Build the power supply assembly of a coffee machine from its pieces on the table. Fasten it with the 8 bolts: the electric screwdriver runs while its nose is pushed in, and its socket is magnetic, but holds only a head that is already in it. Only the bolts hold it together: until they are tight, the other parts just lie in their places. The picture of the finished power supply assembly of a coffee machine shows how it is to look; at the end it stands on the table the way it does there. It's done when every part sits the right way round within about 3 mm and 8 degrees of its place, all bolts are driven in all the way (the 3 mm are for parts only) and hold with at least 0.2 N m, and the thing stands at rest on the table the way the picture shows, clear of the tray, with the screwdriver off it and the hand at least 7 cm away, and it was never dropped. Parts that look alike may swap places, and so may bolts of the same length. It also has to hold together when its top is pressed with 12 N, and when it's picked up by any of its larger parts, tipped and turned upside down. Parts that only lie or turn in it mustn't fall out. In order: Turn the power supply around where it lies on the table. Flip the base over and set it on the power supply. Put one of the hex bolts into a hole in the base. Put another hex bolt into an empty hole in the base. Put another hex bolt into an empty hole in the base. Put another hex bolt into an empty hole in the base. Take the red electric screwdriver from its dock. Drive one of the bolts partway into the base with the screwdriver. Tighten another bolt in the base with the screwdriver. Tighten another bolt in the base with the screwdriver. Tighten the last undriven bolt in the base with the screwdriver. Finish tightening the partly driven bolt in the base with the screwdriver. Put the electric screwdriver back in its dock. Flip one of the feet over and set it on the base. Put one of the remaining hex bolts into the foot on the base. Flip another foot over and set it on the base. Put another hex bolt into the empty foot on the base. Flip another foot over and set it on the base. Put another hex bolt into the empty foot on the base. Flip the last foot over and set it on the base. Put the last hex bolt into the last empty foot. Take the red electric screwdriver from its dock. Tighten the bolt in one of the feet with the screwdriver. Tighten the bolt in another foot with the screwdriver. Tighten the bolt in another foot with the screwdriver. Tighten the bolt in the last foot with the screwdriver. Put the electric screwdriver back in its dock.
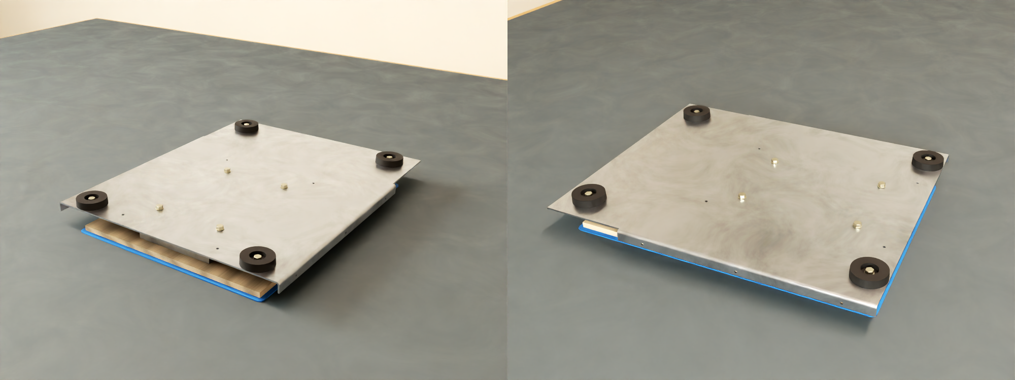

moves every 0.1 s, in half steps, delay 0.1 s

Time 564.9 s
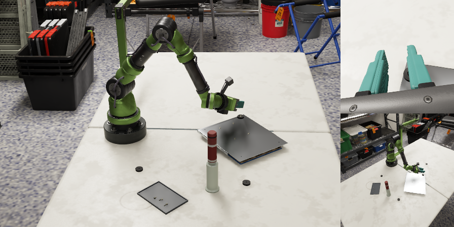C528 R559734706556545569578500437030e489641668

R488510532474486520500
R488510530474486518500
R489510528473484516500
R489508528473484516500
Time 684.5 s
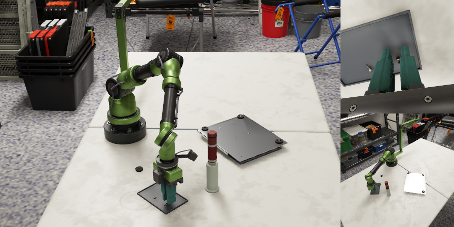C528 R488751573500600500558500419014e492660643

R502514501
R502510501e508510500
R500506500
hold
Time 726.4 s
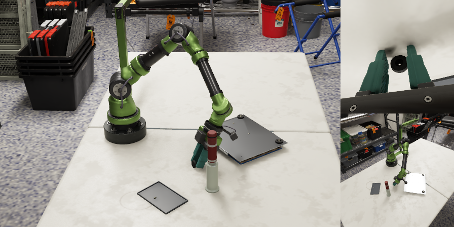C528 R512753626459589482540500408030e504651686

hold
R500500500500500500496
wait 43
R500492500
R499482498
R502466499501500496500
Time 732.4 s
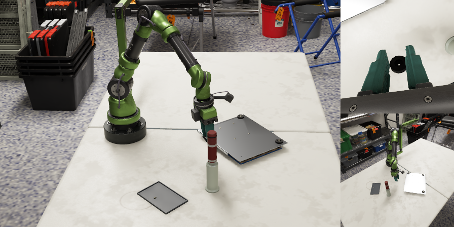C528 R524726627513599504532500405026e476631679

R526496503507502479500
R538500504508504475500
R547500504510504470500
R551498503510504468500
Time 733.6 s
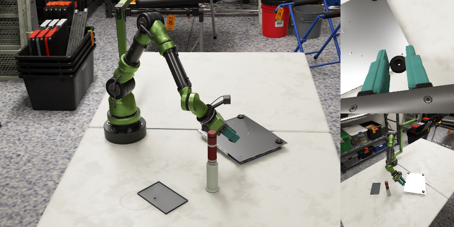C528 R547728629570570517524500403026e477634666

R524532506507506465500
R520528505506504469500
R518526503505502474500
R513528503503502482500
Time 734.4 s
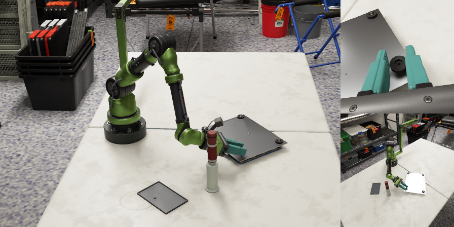C528 R554742630590541518519500402026e487649650

R500506500
R498504501
hold
hold
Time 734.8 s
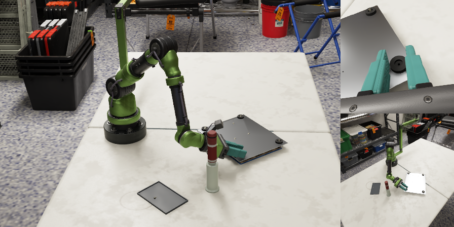C528 R554744630590541518519500402026e488650649

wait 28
R501502498
R501504498
R500504500
R500502500
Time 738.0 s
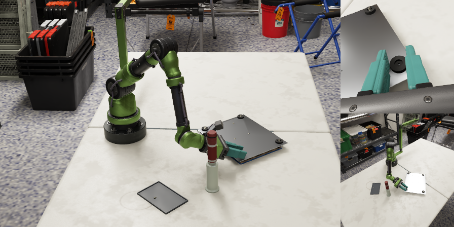C528 R554744629589541518519500402026e488650649

R500502500
hold
hold
hold
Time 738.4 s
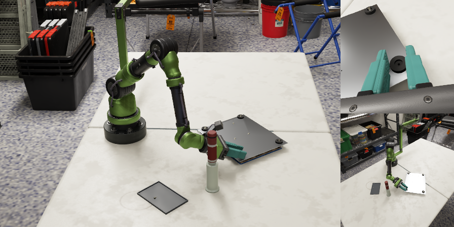C528 R554744629590541518519500402026e488650649

hold
hold
R500502500500500500514
R500502500500500500511
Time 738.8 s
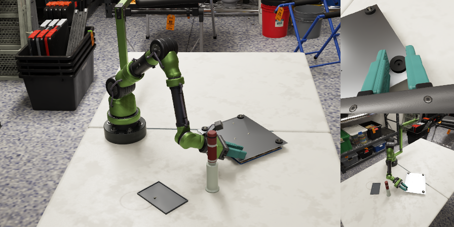C528 R554744629590541518519500402026e488650649

hold
hold
hold
hold
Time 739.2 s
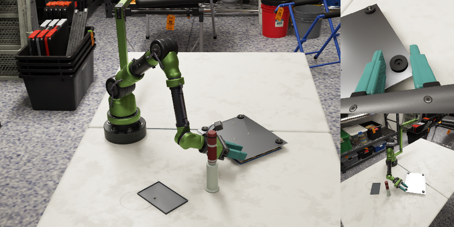C528 R554745629590541518519500402037e488651649

hold
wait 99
R498496501
R498486499
R495472497
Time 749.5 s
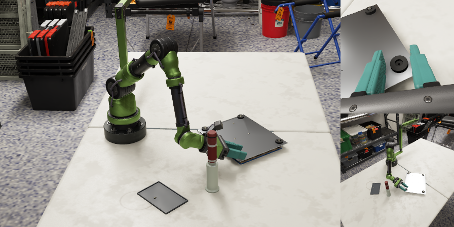C528 R554744629590541518519500402037e488650649

R489454497498498501500
R482450497494496502500
R477468498488492501500
R471486500480486502500
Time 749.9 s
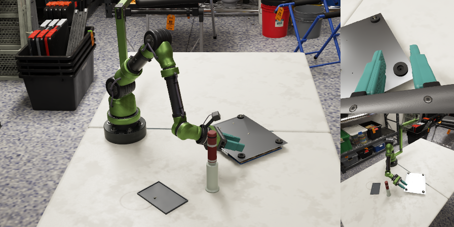C528 R550734629589542519523495403037e482643653

R467496501474482503500
R465498499470480504500
R465498499470480504500
R465498499470480504500
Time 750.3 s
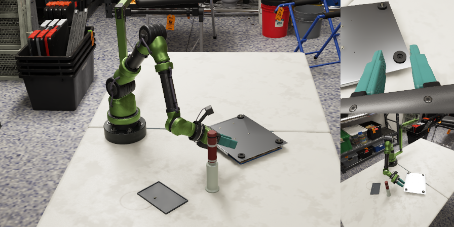C528 R544733629585548521535478409037e479640655

R465500499472478504500
R465500499471478502500
R467502501471478502500
R469500500472478504500
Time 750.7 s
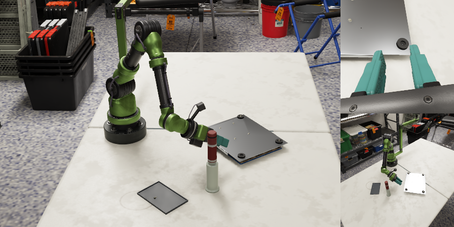C528 R536733629580555523549460423037e475637656

R468498498472478504500
R468498498472478504500
R468500498472478504500
R468498498472476504500
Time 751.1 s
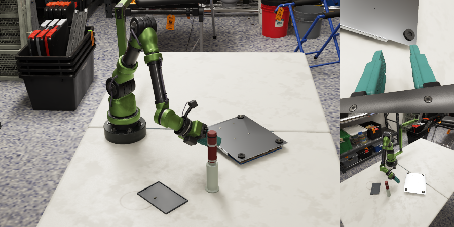C528 R529733629575563523562447443037e471634659

R469500500474476503500
R468500498474476503500
R469500494474476503500
R470500490474476503500
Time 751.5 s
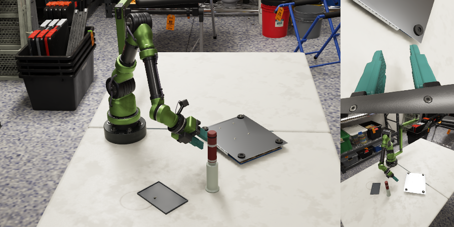C528 R522733628568569522572439468037e467632661

R472502487474476503500
R473502485474474505500
R475502484474474505500
R474502482474476505500
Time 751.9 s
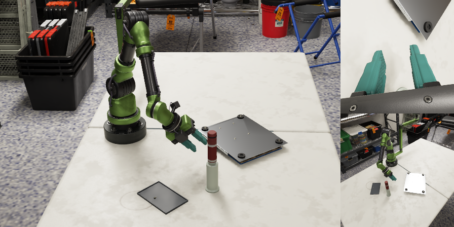C528 R515733626562576520578438495037e465631663

R474500480474474505500
R474498480476474505500
R474500482477474506500
R474502482477474506500
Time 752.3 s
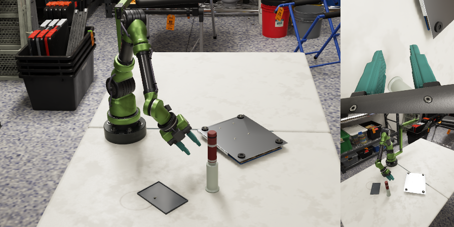C528 R509733621555582516579442523037e463630663

R474500482477472506500
R474500480477472506500
R474502480477472506500
R472502483479472508497
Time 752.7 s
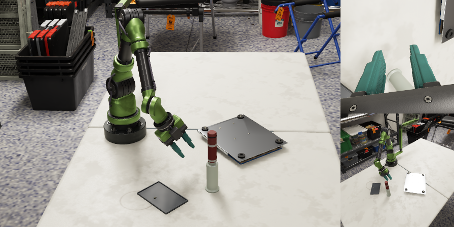C528 R503733617548587512573453549037e461629664

R474502482479472508507
R474504482479472508506
R474504482480472510506
R472504483480472510500
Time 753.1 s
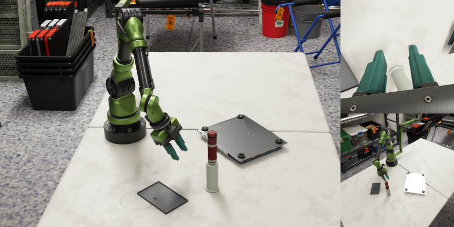C528 R497734614540591508563467571033e460629665

R474502482482470509500
R474502480482470511500
R474502480484470511500
R474502480484470511500
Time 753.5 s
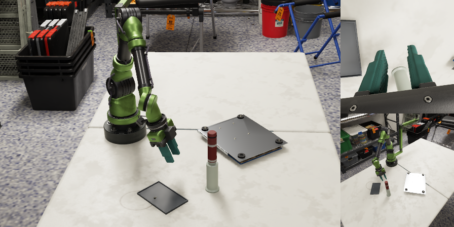C528 R492735610531595502546483587031e460628665

R473502478482470511503
R473500478484470511500
R476502480485470513500
R476504482485468513496
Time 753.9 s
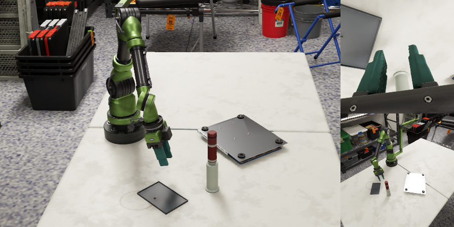C528 R486735605523597497526497597034e459628665

R480506479487468512500
R483508476489470513500
R487508477490468515500
R492508477489468513500
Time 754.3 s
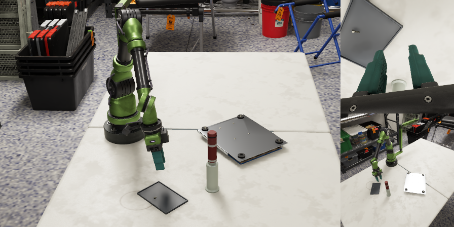C528 R481736600514599492501508600031e460629663

R493508475491468513500
R493508475494468514500
R495506474492468515500
R495506474491468513500
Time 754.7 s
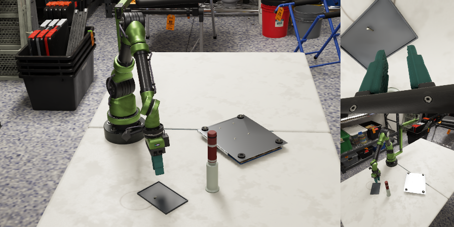C528 R480738595506599489475513596030e462631660

R495508474493468512500
R493510475494468514500
R493510475494466514500
R493510475494466514500
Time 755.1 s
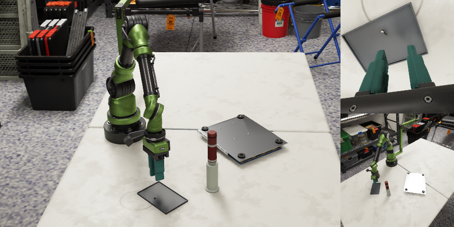C528 R478740589499599484450514586030e464633657

R492510477494468516500
R494510477496468516500
R495510474496468514500
R493510475496468514500
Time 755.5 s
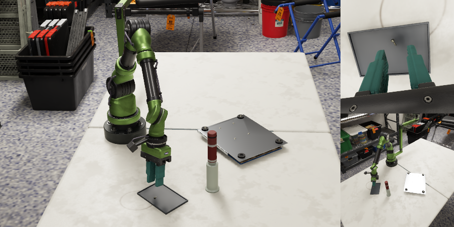C528 R477742584492597479429509570030e467635654

R494508477496468516500
R494510479496470516500
R495516483497476511500
R497522488498484507500
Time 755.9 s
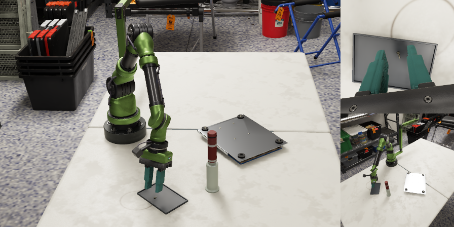C528 R475745579487596474414502551030e469638651

R498526494499492504500
R500522500
hold
hold
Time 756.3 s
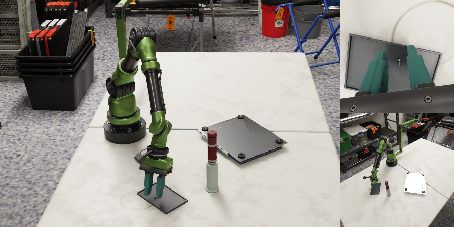C528 R475750578486595473411500546030e471640648

R500500500
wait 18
R500500500500500500484
hold
hold
hold
hold
hold
hold
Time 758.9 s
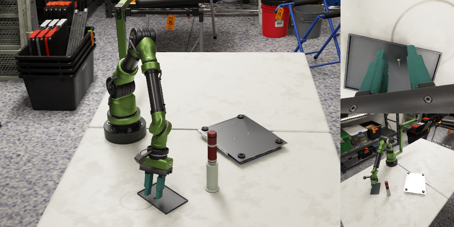C528 R475750578486595473411500546025e471640648

hold
hold
R499506498500498500500
R499512496
R499512496
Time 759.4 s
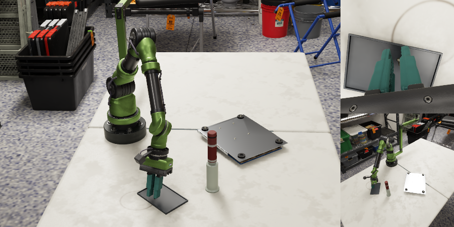C528 R475751578486595473411500545014e471641647

R499510498
R500508500
R500506500
hold
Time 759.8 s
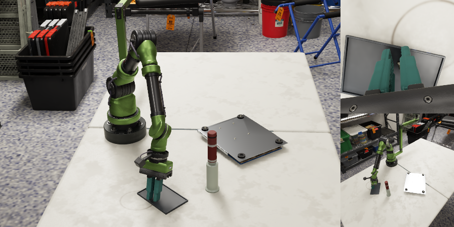C528 R475752577486595473411500545014e471642646

hold
R499500498500498500486
hold
hold
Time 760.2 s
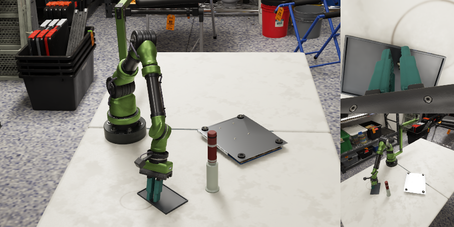C528 R475753577486595473410500545014e471642646

hold
hold
hold
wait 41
R500496500500500500505
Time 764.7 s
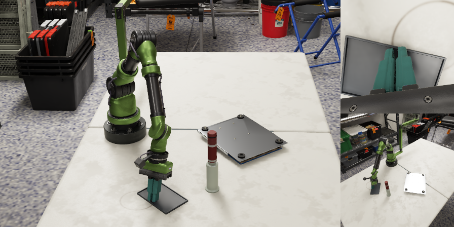C528 R475753577486595472410500544006e471642646

R502488499
R503480503500502500500
R505474509500504500500
R510478520500508500500
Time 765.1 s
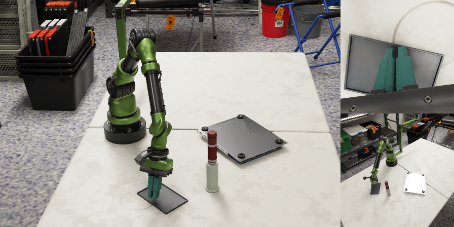C528 R475750577486595473411500545006e471641647

R521490538500514500500
R528500557500520500500
R534502569500524500500
R537502579500528500500
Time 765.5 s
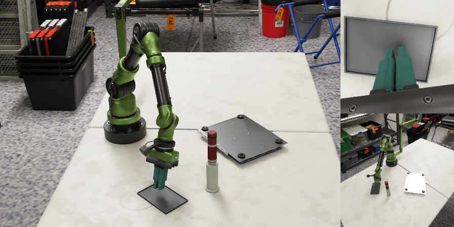C528 R480748587483595474417500556006e473638654

R540502582500530500500
R537504575502526499500
R527504559502520501500
R517508539501512502500
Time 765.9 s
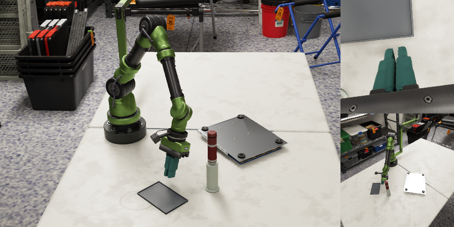C528 R489748604478595478430500571006e479636664

R508520521500506500500
R502524508
R501518502
R501510502
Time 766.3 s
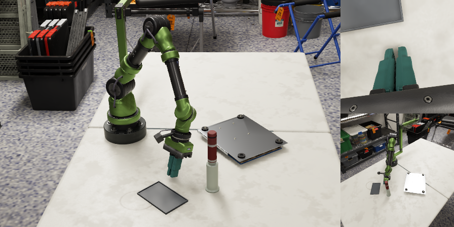C528 R490752608477595480433500574006e482637665

R501506502
R500504500500500500524
hold
hold
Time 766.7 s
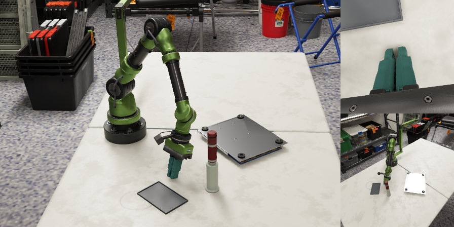C528 R490753608477595480433500574006e483638665

hold
hold
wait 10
R500498500
R500492500
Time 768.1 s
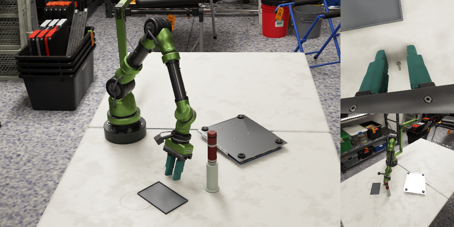C528 R490753608477595480433500574030e483638665

R500488500501500498500
R500490500506500492500
R500496500513500486500
R502500499518500483500
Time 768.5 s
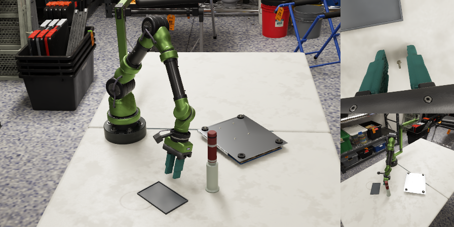C528 R490751608480596481433500574030e480636664

R504500499519500480500
R503500497517500479500
R501500498514500482500
R499502502511500489500
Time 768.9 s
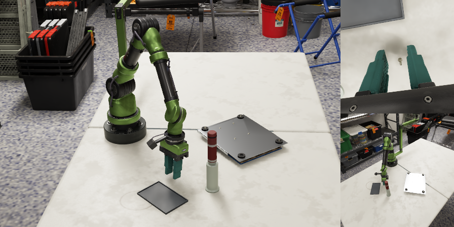C528 R491751608494600494433500574030e472635658

R497502505507498494500
hold
hold
hold
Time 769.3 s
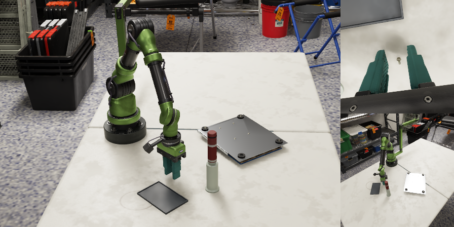C528 R491751608500600499433500574030e469635655

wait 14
R500500500502502499497
R500504500502504499496
R500506500500504500508
R498508501498504501500
R499510502500504500497
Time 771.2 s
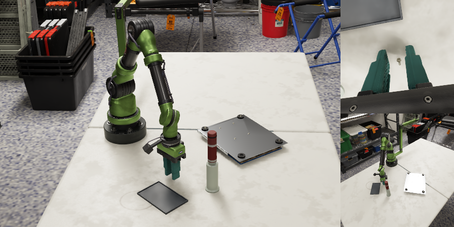C528 R491752608500600500434500575026e469636655

R501510502
R502508499500502500500
hold
R500502500
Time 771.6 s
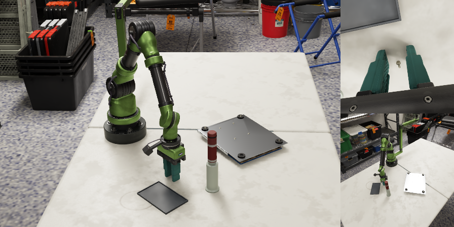C528 R491754609500600500436500577028e470636654

R500502500500500500497
hold
R500500500500500500497
hold
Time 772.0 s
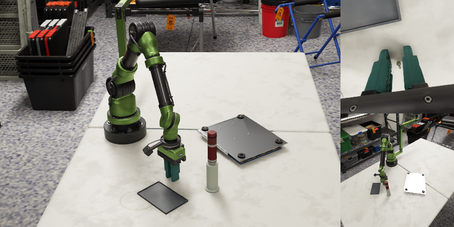C528 R491755609500600500436500577020e470637653

R500500500500500500497
hold
R500500500500500500497
hold
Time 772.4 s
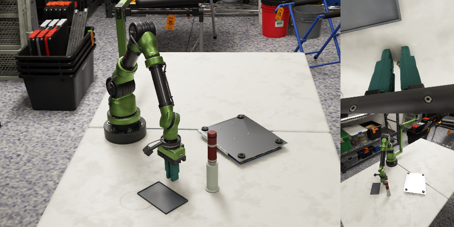C528 R491755609500600500436500577014e470637653

R500500500500500500497
hold
R500500500500500500497
hold
